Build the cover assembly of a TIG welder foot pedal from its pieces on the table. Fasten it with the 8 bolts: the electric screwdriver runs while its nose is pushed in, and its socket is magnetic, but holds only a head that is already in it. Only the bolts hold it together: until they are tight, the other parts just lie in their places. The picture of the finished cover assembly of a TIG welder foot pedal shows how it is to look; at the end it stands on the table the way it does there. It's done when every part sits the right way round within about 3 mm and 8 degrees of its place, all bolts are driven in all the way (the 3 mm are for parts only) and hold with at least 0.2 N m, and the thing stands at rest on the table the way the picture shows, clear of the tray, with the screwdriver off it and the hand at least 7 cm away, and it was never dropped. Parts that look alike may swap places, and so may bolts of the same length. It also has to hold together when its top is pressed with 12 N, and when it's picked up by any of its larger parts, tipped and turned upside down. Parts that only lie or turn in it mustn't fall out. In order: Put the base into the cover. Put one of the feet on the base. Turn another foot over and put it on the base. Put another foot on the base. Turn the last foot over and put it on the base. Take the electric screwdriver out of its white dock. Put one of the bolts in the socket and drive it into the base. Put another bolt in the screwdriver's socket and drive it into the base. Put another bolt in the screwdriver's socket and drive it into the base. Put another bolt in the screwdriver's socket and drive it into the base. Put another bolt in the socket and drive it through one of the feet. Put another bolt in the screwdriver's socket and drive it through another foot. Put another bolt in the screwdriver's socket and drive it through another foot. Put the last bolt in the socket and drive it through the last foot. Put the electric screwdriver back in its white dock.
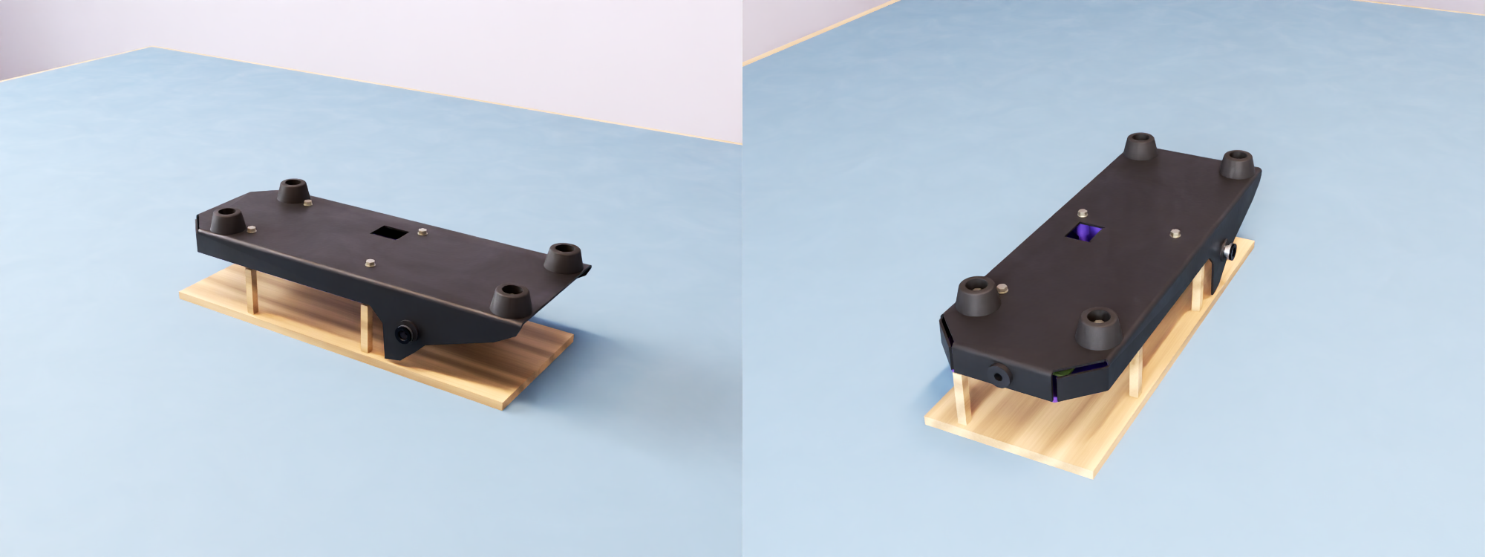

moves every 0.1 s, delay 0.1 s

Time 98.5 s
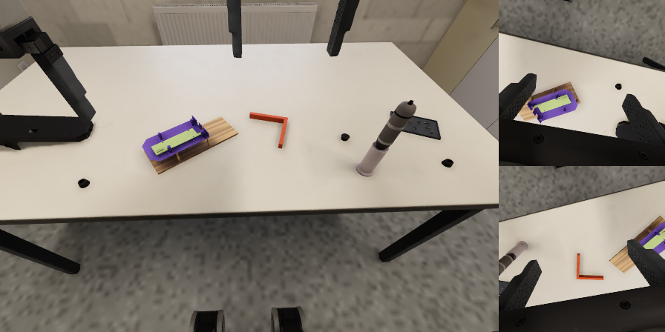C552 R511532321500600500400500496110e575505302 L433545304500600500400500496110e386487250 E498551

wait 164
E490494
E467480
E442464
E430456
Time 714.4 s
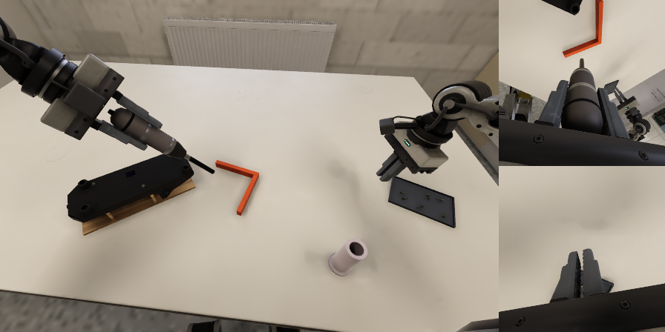C550 R588609330487599499487499599006e623542265 L457566321562578508556449565035e379537261 E494550

R551513496501500492500
R541514496501500492500
R529516498501500493500
R515516499500500495500
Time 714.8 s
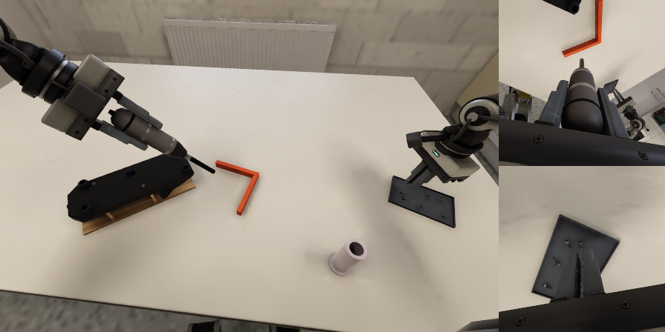C550 R605615328497600500487499599006e625541261 L457566321562578508556449565035e379538261 E494550

R505514499500500497500
R500508500
hold
hold
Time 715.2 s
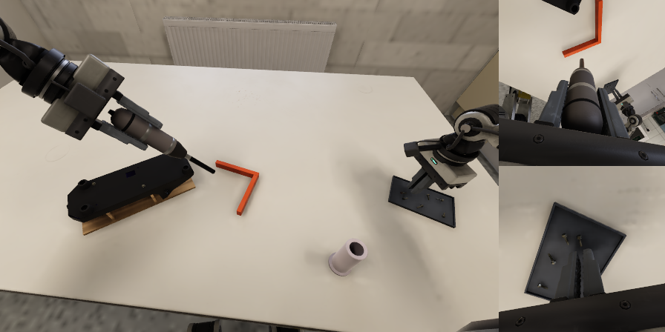C550 R607619328500600500487500599006e625542262 L457566321562578508556449565035e379538261 E494550

R500500500
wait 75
R496501500
R490502499500501500500
R487503499500502500500
R487503499
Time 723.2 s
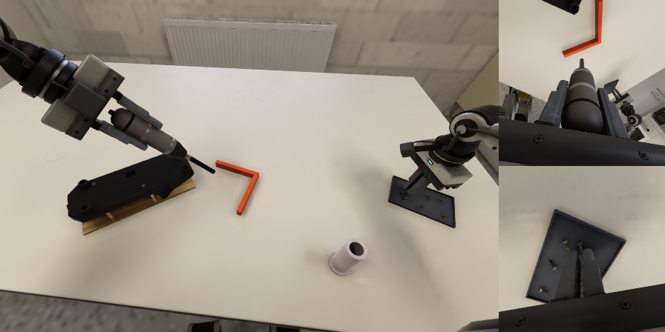C550 R603620328500600501489499599006e624543262 L457566321562578508556449565035e379538261 E494550

R492502499499501500500
hold
R499500500
hold
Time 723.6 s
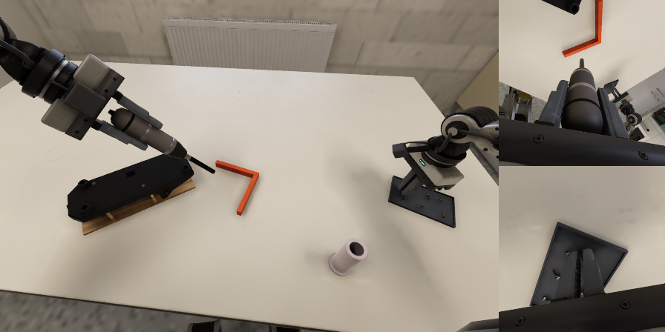C550 R601621328500600500489500599006e624543263 L457566321562578508556449565035e379538261 E494550

R500500500
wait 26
R500501500
R500503500
R501504500
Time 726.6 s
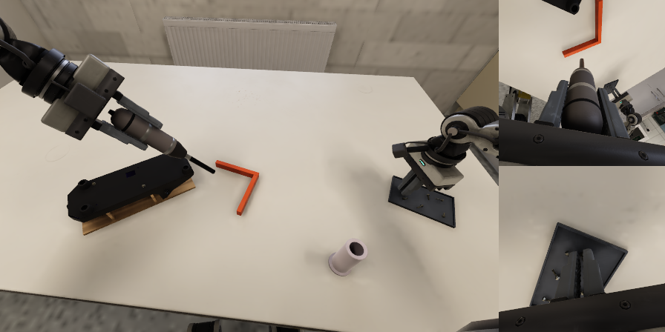C550 R601621328500600500489500599006e624544263 L457566321562578508556449565035e379538261 E494550

R501503500
R500502500
hold
R500501500
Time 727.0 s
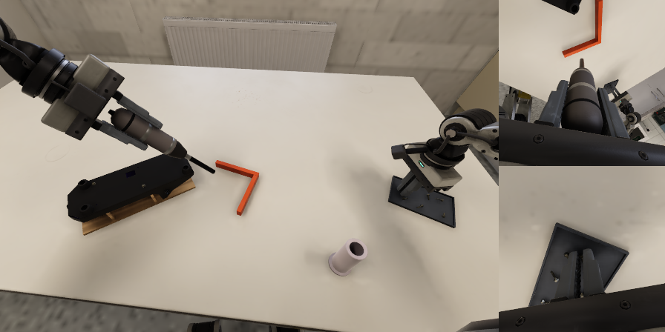C550 R602622328500600500489500599006e624544264 L457566321562578508556449565035e379538261 E494550

R500502499500500500497
hold
R500501499
R500502500500500500507 L500499500
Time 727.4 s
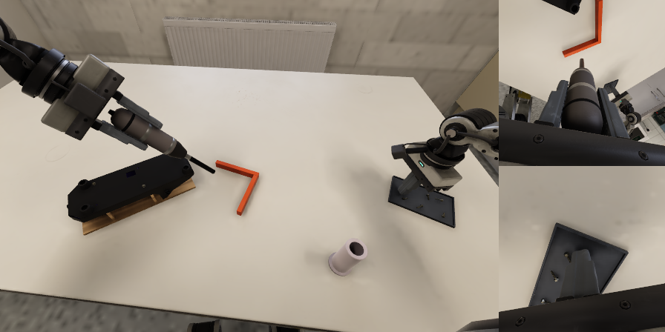C550 R602622328500600500489500599000e624544263 L457566321562578508556449565035e379538261 E494550

hold
R502502499
R505501500
R507501500
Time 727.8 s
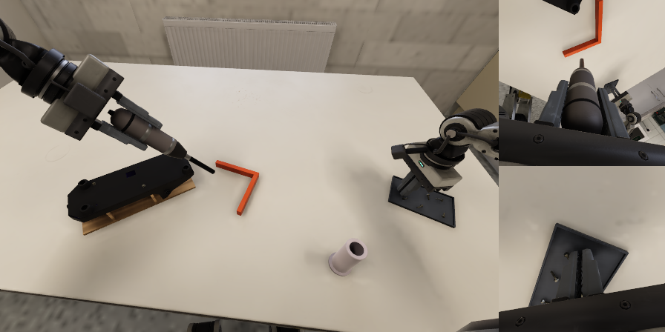C550 R602622328500600500489500599004e624544263 L457566321562578508556449565035e379538261 E494550

hold
hold
hold
hold
Re499507498
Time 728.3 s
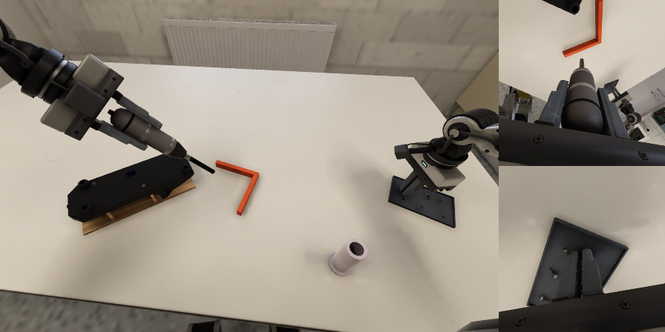C550 R603622328500600500489500599004e624543263 L457566321562578508556449565035e379537261 E494550

hold
R500501500
hold
hold
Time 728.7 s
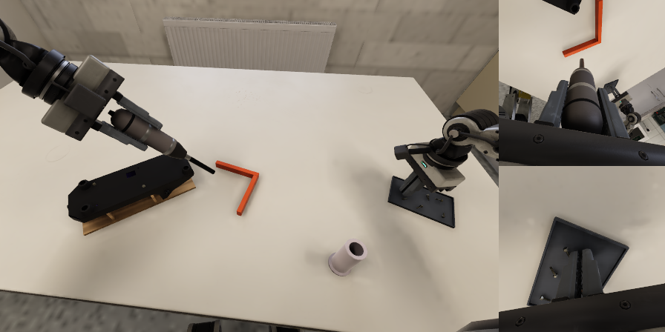C550 R603622328500600500489500599004e624545262 L457566321562578508556449565035e379538261 E494550

hold
hold
hold
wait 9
R500500500
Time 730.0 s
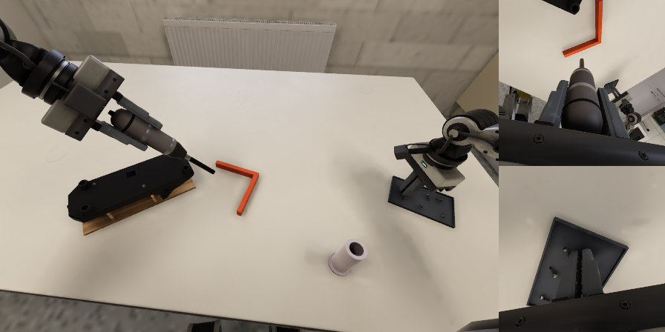C550 R603622328500600500489500599004e624545262 L457566321562578508556449565035e379538261 E494550

R500497500
R502495500500500500504
R507496501
R510498502500500500503
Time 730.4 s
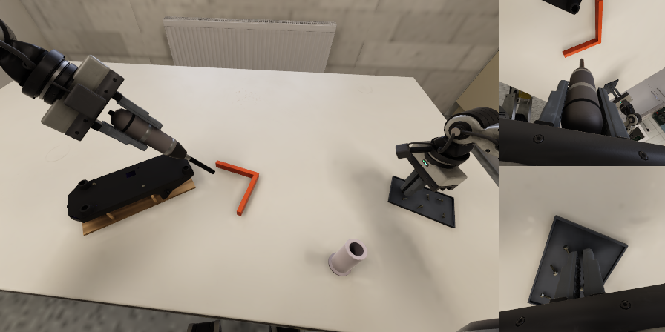C550 R605621328500600500489500599006e624545262 L457566321562578508556449565035e379538261 E494550

R510499502
R508499501
R504500500
hold
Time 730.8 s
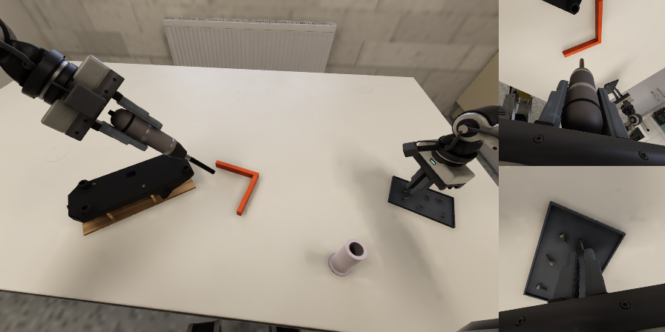C550 R608620329500600500489500599009e624544262 L457566321562578508556449565035e379538261 E494550

hold
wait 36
R497503501500501500500
R495505502
R497508501500501500500
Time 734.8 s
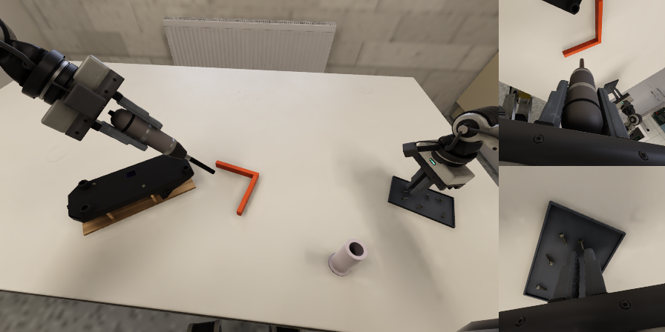C550 R607621329500600500490500599009e624545262 L457566321562578508556449565035e379538261 E494550

R499508500
R500506500
hold
hold
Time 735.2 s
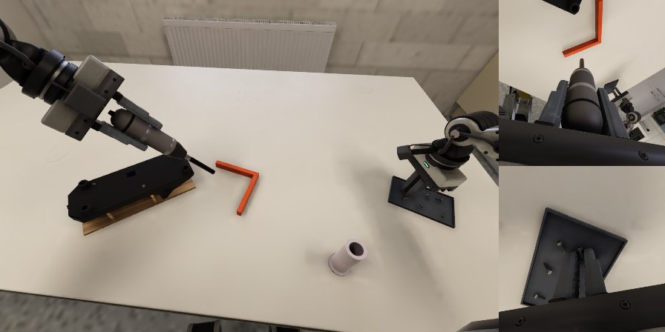C550 R606624329500600500491500600008e623546263 L457566321562578508556449565035e379538261 E494550

hold
hold
R500501500500500500497
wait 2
R500501500500500500497
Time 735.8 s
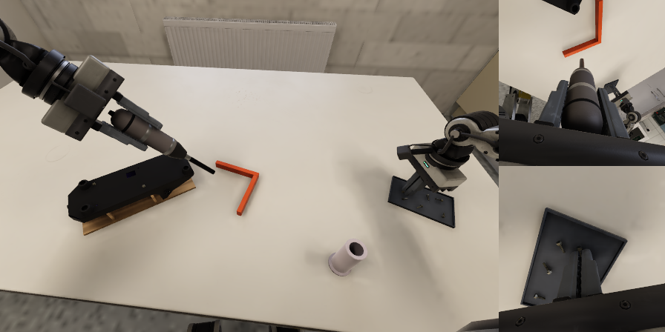C550 R606624329500600500491500600002e623546263 L457566321562578508556449565035e379538261 E494550

hold
hold
R500502500500500500505
hold
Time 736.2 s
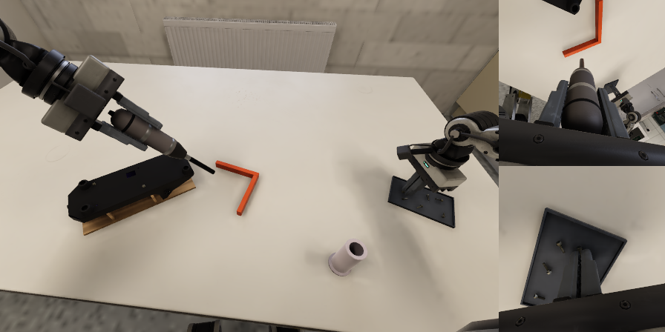C550 R606624329500600500491500600002e623546263 L457566321562578508556449565035e379538261 E494550

hold
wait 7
Re500505498
hold
hold
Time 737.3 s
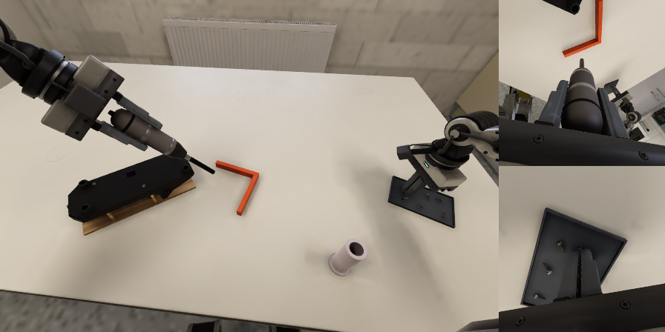C550 R606623329500600500491500600002e623547263 L457566321562578508556449565035e379537261 E494550

hold
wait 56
R500501500500500500492
R500494499500500501500
R498485499500500502500
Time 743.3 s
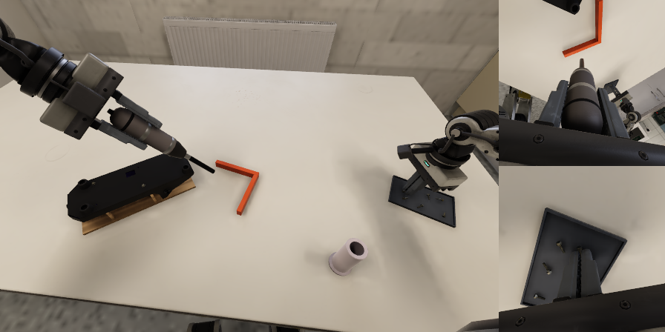C550 R606623329500600500491500600002e624546262 L457566321562578508556449565035e379537261 E494550

R487480499500499505500
R472481499499499508500
R459485499498500509500
R449489498499500510500
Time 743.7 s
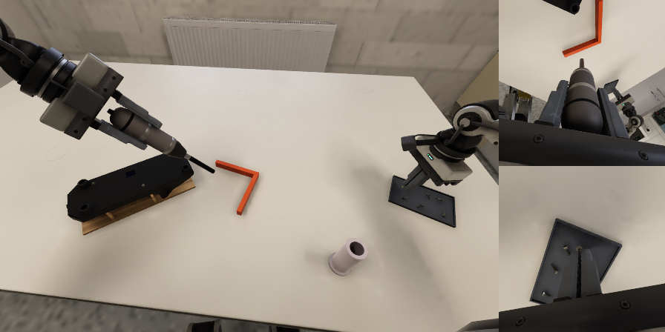C550 R596615328490599499490500600002e624545262 L457566321562578508556449565035e379537261 E494550

R445492497499500510500
R445493498499500510500
R445495499499499509500
R445495498499499509500
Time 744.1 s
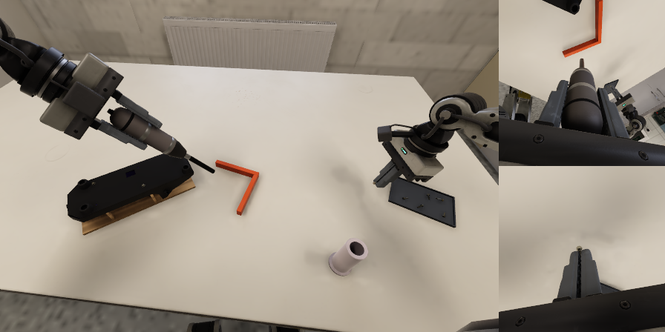C550 R575612328478597498490500599002e621550267 L457566321562578508556449565035e379537261 E494550

R445496498499500509500
R445496498499500509500
R445496498499500508500
R445495499500500508500
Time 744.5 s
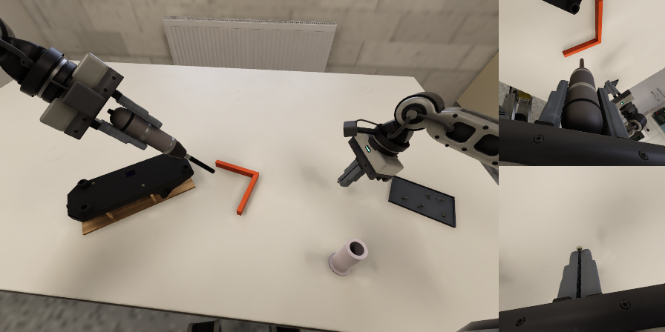C550 R552610327466594496489501599002e614557274 L457566321562578508556449565035e379537261 E494550

R446496499500500508500
R446496497499500508500
R446496497499500508500
R446495498500500509500
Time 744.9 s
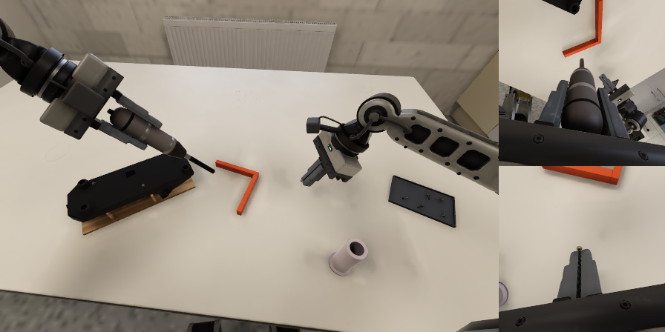C550 R525608326454589495489500599002e605564282 L457566321562578508556449565035e379537261 E494550

R445494498500500509500
R445494497500499509500
R445493497499499509500
R448492497499500509500
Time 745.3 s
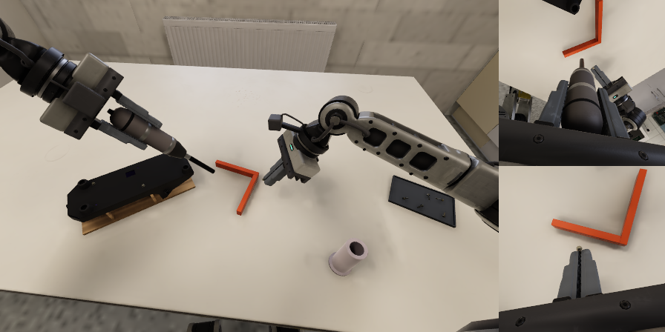C550 R505606325444583494488500599002e592571288 L457566321562578508556449565035e379537261 E494550

R454490497500500509500
R462488497500500509500
R473488498500500506500
R484489499500500503500
